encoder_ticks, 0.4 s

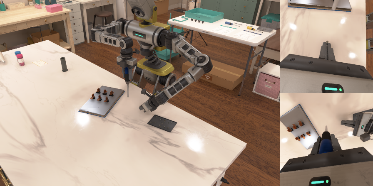R joints 95 -11 -85 76 -86 95 -102, 369 139 990, 0 0 -100, -17 98 0, 31. L joints 75 73 -110 99 -43 48 -93, 361 245 806, -3 -72 -69, -100 -3 7, 2. Torso joints 389. Base. Camera 1246 1035 1683, -62 -56 -54, -67 74 0
3130,1925,1083,2917,1069,3132,883,31,2904,2878,794,3180,1558,2597,986,2,389,0,0,2048

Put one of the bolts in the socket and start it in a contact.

3129,1925,1083,2918,1069,3132,884,0,2679,2742,917,3018,1957,2748,586,0,390,0,0,2048
